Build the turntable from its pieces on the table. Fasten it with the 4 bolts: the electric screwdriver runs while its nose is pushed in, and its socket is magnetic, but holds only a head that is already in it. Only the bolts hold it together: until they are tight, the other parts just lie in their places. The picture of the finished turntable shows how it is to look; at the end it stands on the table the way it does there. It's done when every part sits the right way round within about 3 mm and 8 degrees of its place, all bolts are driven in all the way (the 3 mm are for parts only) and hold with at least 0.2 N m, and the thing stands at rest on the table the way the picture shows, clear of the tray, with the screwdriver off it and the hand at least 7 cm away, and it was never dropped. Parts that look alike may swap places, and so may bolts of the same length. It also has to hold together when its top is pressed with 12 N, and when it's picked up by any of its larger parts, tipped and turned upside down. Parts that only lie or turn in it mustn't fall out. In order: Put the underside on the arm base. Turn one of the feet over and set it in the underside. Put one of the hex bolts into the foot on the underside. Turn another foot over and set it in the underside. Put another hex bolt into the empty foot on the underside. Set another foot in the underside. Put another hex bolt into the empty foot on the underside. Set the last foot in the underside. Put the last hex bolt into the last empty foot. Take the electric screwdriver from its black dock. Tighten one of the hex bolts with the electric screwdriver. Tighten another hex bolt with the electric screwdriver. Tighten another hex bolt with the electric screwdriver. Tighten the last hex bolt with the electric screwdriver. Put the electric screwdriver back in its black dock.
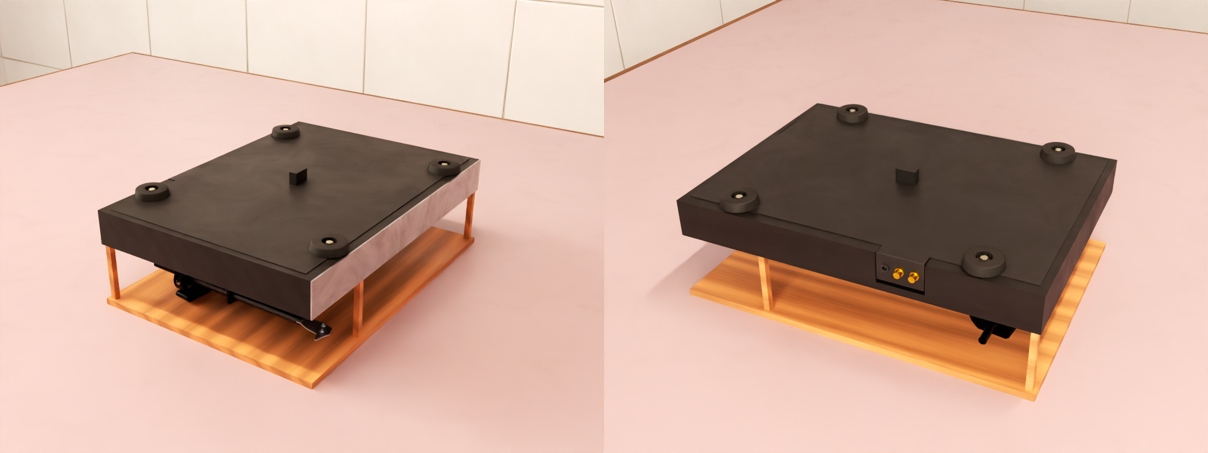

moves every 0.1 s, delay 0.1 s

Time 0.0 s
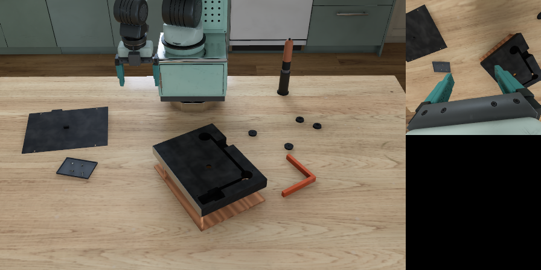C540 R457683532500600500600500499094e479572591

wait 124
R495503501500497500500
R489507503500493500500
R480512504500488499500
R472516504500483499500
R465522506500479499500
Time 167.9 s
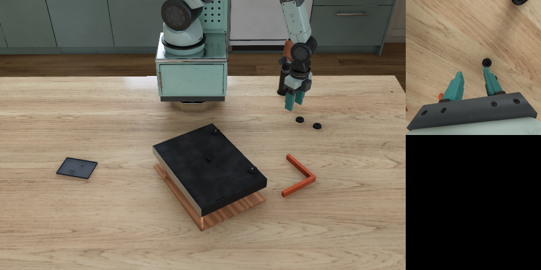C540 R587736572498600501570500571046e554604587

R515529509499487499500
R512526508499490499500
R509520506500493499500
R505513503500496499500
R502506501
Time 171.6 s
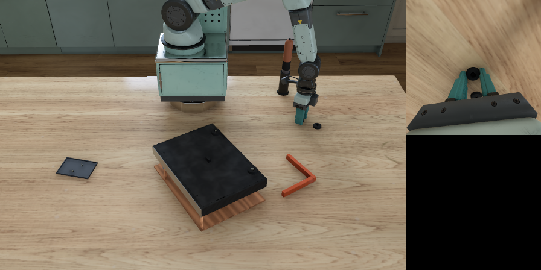C540 R596755577500600500551500586031e566622587

R500500500500500500496
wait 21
R499497500
R497488498
R494477496500501500500
R489467494500502500500
R484459493500502500500
R481455490500503500500
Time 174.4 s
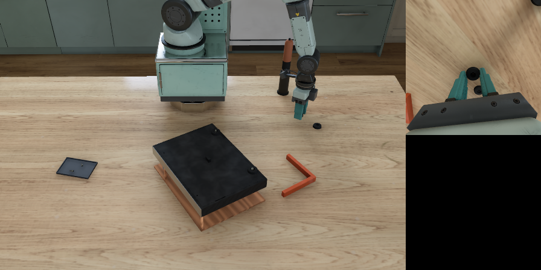C540 R594747576500600500552500585031e561614587

R478456488500504501500
R472460485500505501500
R467466482500505501500
R462475477501506500500
R460485475501507500500
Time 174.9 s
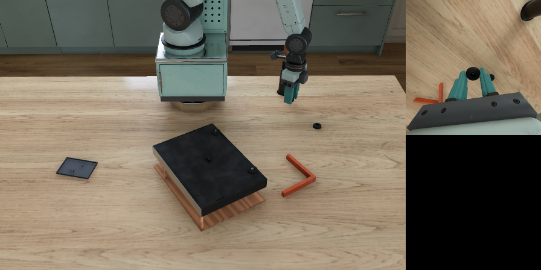C540 R580725569500600500559500581031e544594586

R458493474500508501500
R457497473499508501500
R454499471500507500500
R454500472500507500500
R451500471500508500500
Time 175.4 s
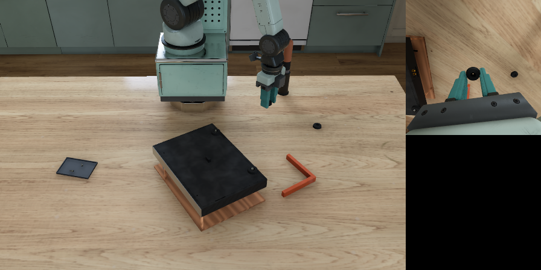C540 R558720555500600500569500573031e530588577

R452500471500508501500
R453500471500507501500
R452500470500507500500
R454501472500508500500
R454501472500508501500
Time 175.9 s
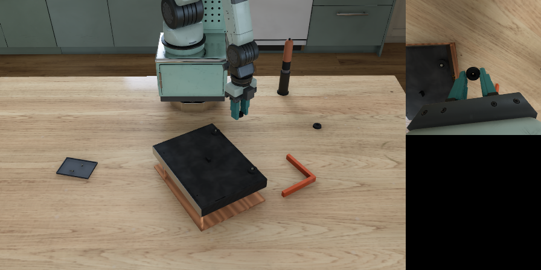C540 R532720539500600500578500562031e514587567

R456501473499507501500
R454500472499508500500
R454500473500508500500
R454500473500508500500
R454500474500508500500
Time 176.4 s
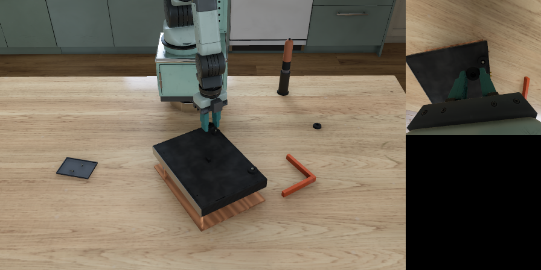C540 R508721524500600500586500550031e499589559

R456501475500507500500
R456500474500507501500
R456501473499507501500
R461504477499507500500
R469508483500505500500
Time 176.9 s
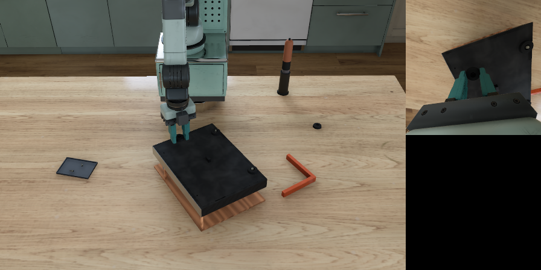C540 R484721510500600500592500538031e485593553

R480512488500503500500
R490513493
R497508497
hold
hold
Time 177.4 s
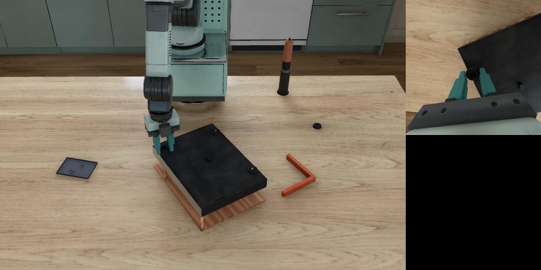C540 R475726504500600500594500533031e479598548

hold
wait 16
R499502501
R499504503
R499506504500501500500
R500505503
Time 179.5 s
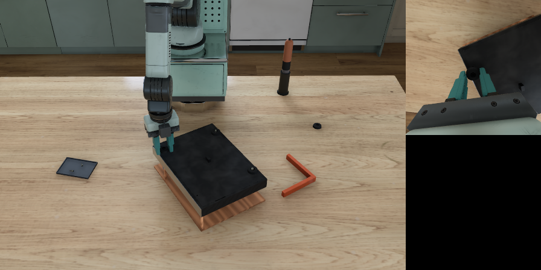C540 R474727505500600500594500533031e479599547

R499505503
R499505504
R499505503
R500505502
R500505501
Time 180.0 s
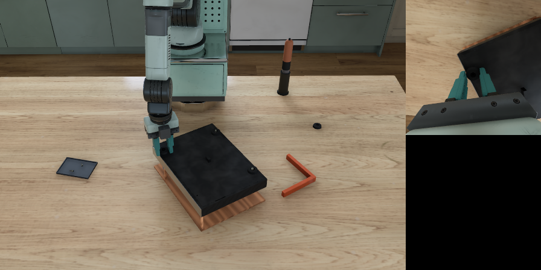C540 R474730507500600500595500532031e478600546

R500504501
R500502500
R500501500
R500501500
R500502500
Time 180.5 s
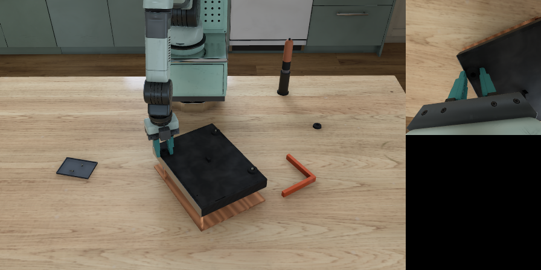C540 R474731507500600500595500532031e478601546

hold
R500502500
R500500500
hold
hold
hold
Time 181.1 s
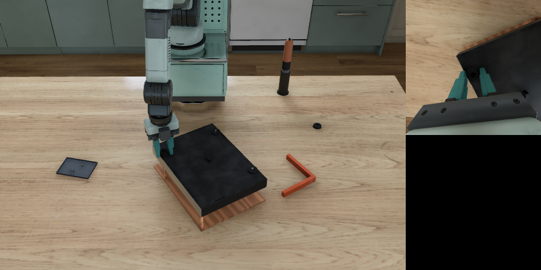C540 R474732507500600500595500532031e478601545

hold
R500500500500500500514
R500500500500500500509
hold
hold
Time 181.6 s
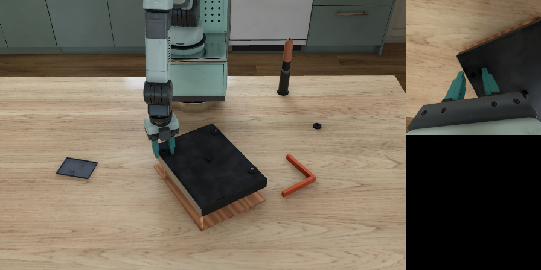C540 R474732507500600500595500532044e478601545

hold
hold
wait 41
R499493501500501500500
R497484501500503500500
R492477501500508500500
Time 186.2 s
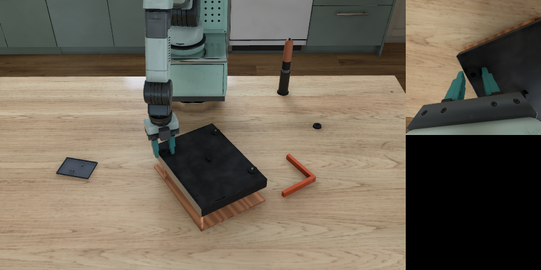C540 R474731507500600500595500532040e478600546

R487474501500514500500
R479481497500520500500
R472491492500525500500
R467498487500529500500
R462500484500532500500
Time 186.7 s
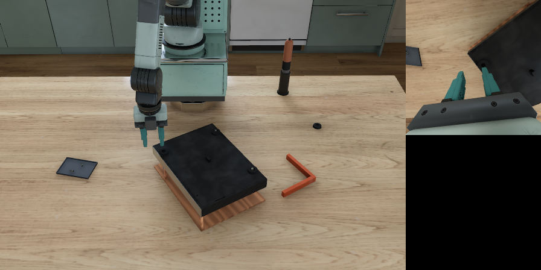C540 R465721506500600500600500504040e476595551

R460501483500534500500
R460501483500534500500
R462500486500534500500
R464500489500533500497
R467500494500533500507
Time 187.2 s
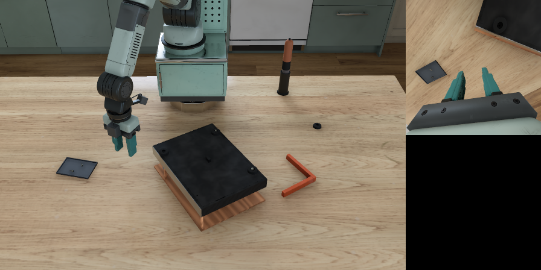C540 R445721497500600500583500445040e471602546

R469499499500534500490
R471499505500534500496
R474500510500533500491
R476501515500533501500
R478500519500533501490
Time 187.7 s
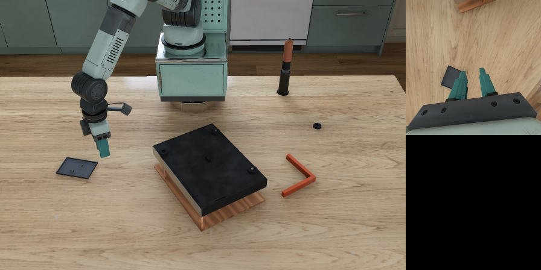C540 R428721498501600500535500406032e467606543

R480500523500534501500
R482501525500533501495
R483505524500533502500
R482509522501533504497
R482515521503533506500
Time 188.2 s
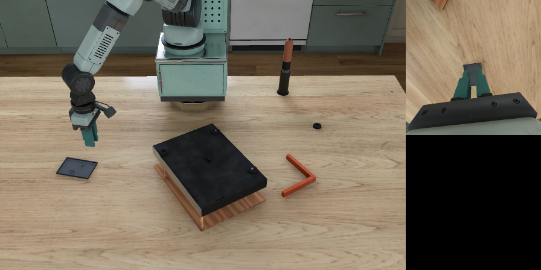C540 R418721509499600500475500403017e466606544

R482520518505531508500
R483525514507528509500
R484527510508524510500
R485530507509522510500
R486529505510519509503
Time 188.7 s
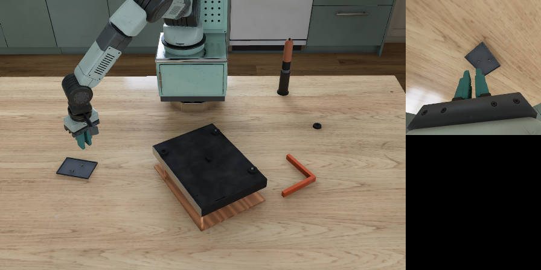C540 R409733518487598513428500431014e471619534

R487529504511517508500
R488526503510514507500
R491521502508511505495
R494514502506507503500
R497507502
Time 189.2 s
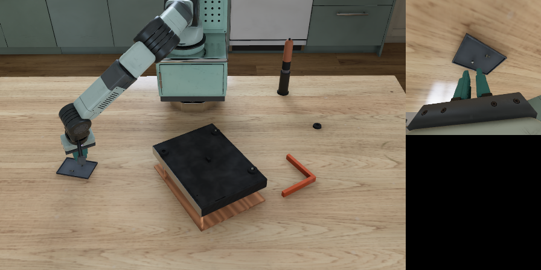C540 R402747520482592535411500454013e473644525

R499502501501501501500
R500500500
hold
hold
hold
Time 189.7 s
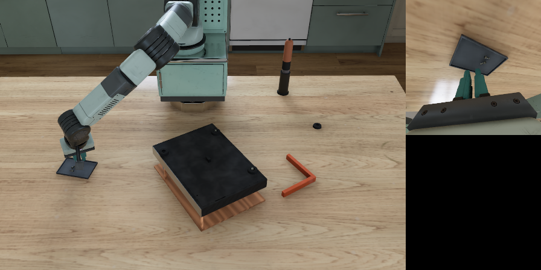C540 R401748520481590538410499457012e473648525

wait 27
R500495499499498499500
R499490499499494499503
R498490498497486499500
R498493497496478497500
R497493496495472496500
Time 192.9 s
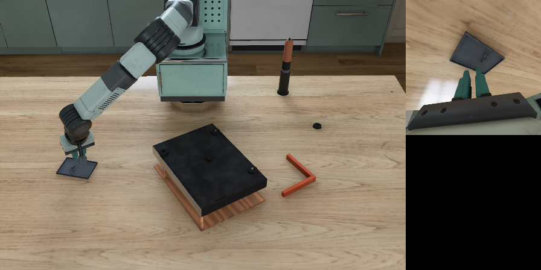C540 R401745520478592532417500444015e474643525

R497493496495470495505
R497492496496469495500
R497492496496467494500
R497492496497467493500
R497492496497467493505
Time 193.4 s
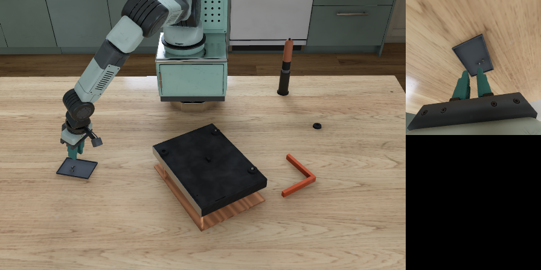C540 R399741518475596511460500408020e466626532

R497493496498468493500
R496493497499467492503
R497493496501467492500
R497493495501468493500
R497495495502468493500
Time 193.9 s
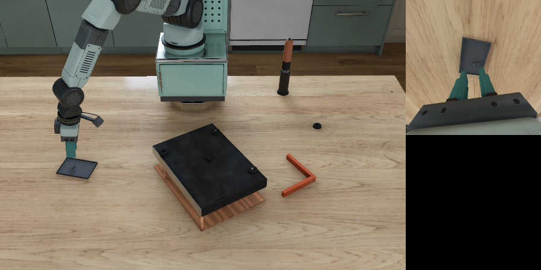C540 R398737515486599497519500402028e449615545

R496497496503468493500
R497501496504469493500
R498505496503473495505
R498507497503479496500
R498505498502486498500
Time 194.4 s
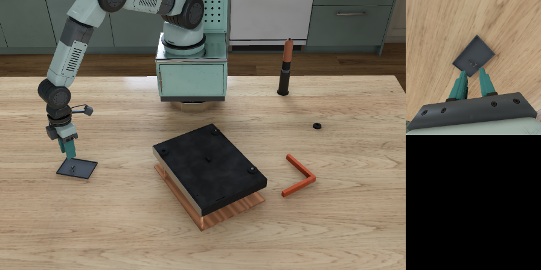C540 R396738513498600499568500427033e437617551

R499503500501494499497
hold
R500500500
R500500500500500500500
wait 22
R500499500500501500500
R500494499500506500500
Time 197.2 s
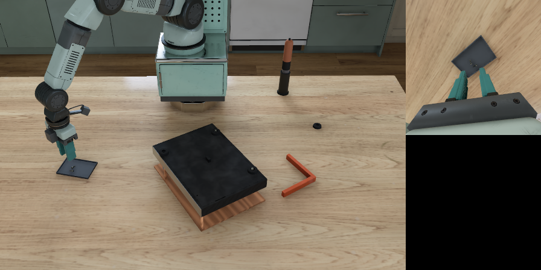C540 R396739513500600500574500433030e435620551

R500489499500512500503
R499484499500521500500
R498482499500527500489
R498486498500531500500
R498492498500534501480
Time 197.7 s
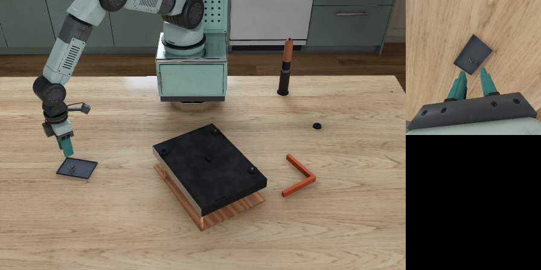C540 R395733513500600500552500415032e439616551

R498504499499533504500
R498514499499531509500
R499524499499526516500
R499529499500521521500
R499529500502516521500
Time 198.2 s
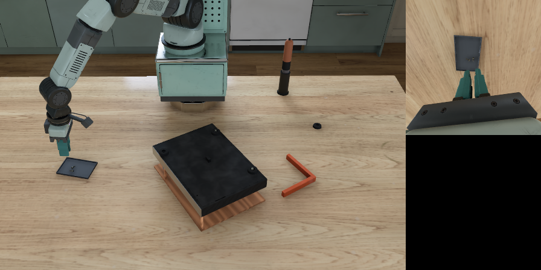C540 R394736512487599501498500400012e448619543

R498524500503513519500
R498518500503510514500
R499511499502506509500
R499505499501503505500
hold
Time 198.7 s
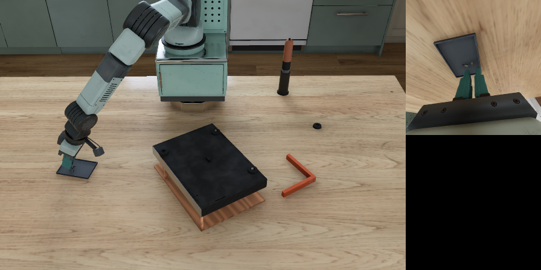C540 R394747512461591510475500403012e468634529

hold
hold
R500501500
hold
hold
hold
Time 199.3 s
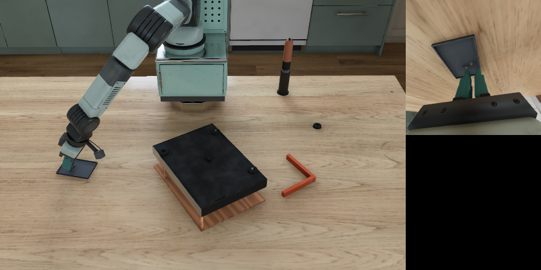C540 R394748511459591511474500403012e469636528

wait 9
R500500500501500503500
R501501500502500508500
R502502500503500512500
R501502501504501514500
R501502500504501515500
R501503500504500515500
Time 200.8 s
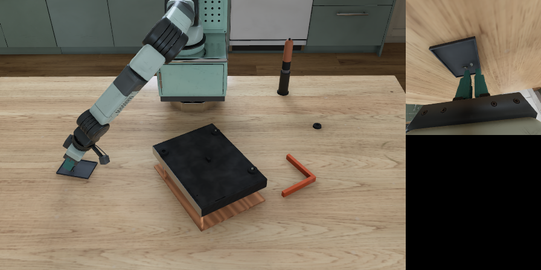C540 R394749512446583515474500404012e482645524

R502503500504500514500
R502502500504501514500
R501501500504501514500
R501502500503500511500
R501503500502500508500
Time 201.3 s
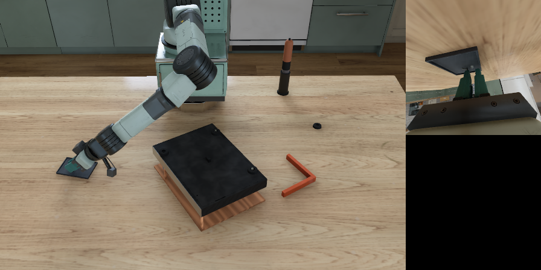C540 R395750512427565521473500404012e501666524

R501504500502500506500
R500505500502500505500
R500503500501500503500
R500502500
hold
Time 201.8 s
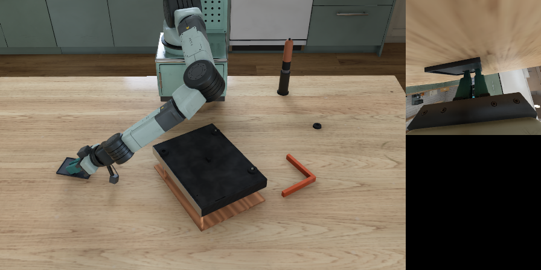C540 R395752512421556523473500404012e506677526

R500502501
hold
R500500500
R500500500
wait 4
R500500500500500500488
hold
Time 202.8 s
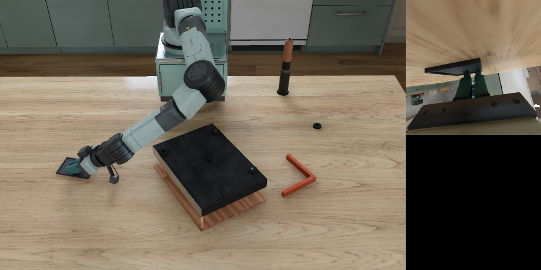C540 R395752512420556523473500404012e506677526

hold
hold
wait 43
R501496500
R502489500500499500500
R505480500500498498500
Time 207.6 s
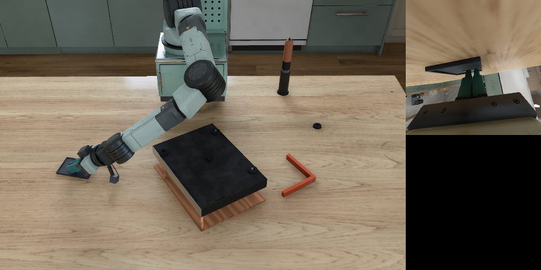C540 R395751512420556522473500404006e507677526

R510472500499496496500
R516465499498494495500
R520459498499492494500
R524459497499490491500
R529459496499488489500
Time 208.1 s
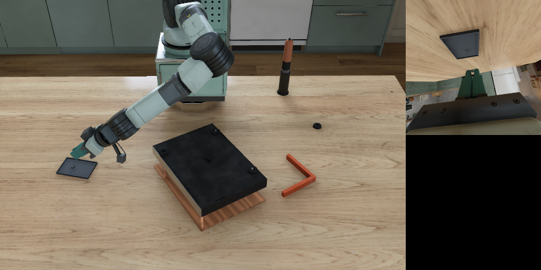C540 R403733511424563513484500401006e512655526

R536466493499484486500
R543477489500481483500
R546489486502479481500
R549497484504477479500
R549501487505477480500
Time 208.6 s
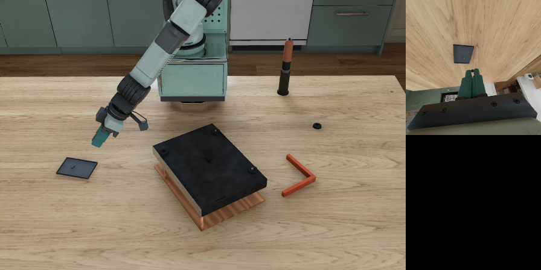C540 R424720506445583491517501401006e507614538

R549500491506477481500
R548499496507478482500
R549500501508480483500
R549501504509481485500
R549502506510482486500
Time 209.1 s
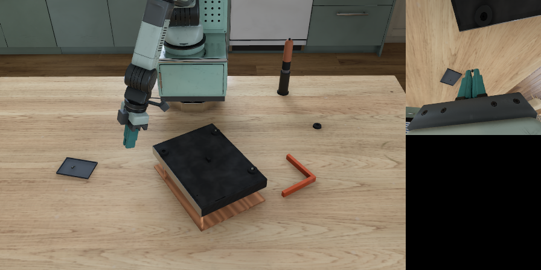C540 R451720504479597487555500416006e488596549

R545502506509484488500
R539502505509486490500
R529504504507489492500
R519507502505493495500
R510507501503497497500
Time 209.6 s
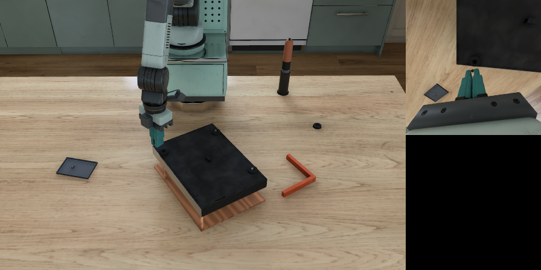C540 R471721506498600498574500433006e482594551

R504504500
hold
R500500500500499500500
hold
R500500500500500500500
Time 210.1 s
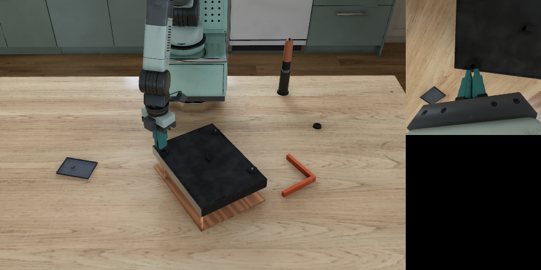C540 R472723506500600500576500435006e482596550

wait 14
R500502500501500499500
R500505501504500496500
R500508501507500494500
R500510501508500493500
R501511500508500493500
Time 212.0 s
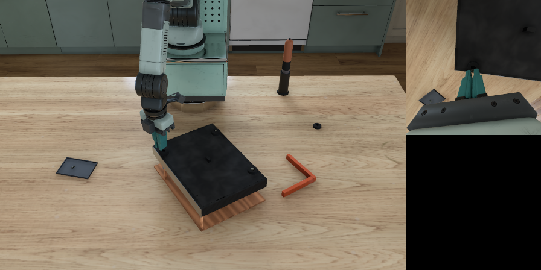C540 R472724506505600505576500435006e479598548

R500509500507500494500
R500506500505500496500
hold
hold
hold
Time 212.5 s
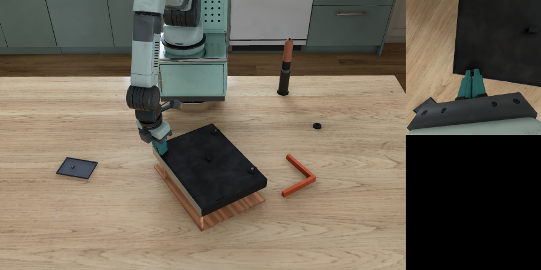C540 R472728506513598516576500435006e474604543

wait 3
R499500499
R499501498499500500500
hold
R500501500
hold
R500501500
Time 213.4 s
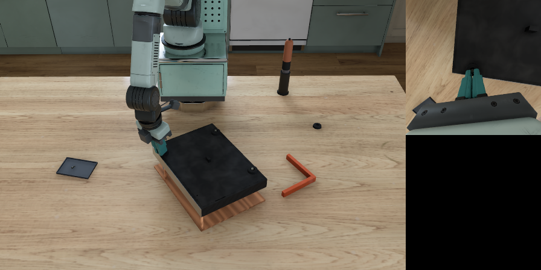C540 R472729506513598515576499435006e473604543

R500501500
R500502500
R500500500
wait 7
R500501499
hold
hold
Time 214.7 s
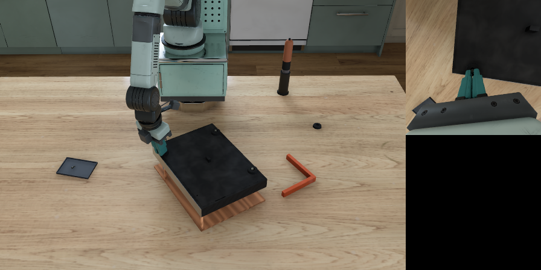C540 R472729506513598515576500435006e473605543

R501501499
R501501500
hold
R501501501
R500501501
R499501501
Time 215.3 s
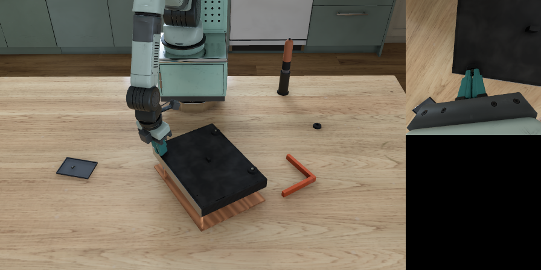C540 R472729506513598515576500435006e473604543

hold
R499500499
hold
R500500499
R501500499
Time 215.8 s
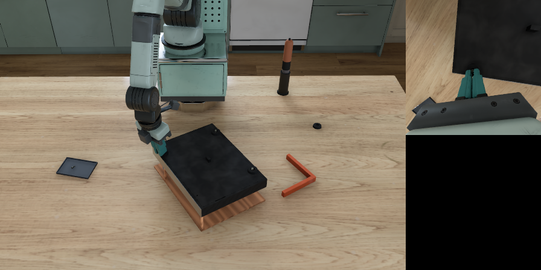C540 R472729506513598515576499435006e473605543

hold
hold
R500500501
hold
hold
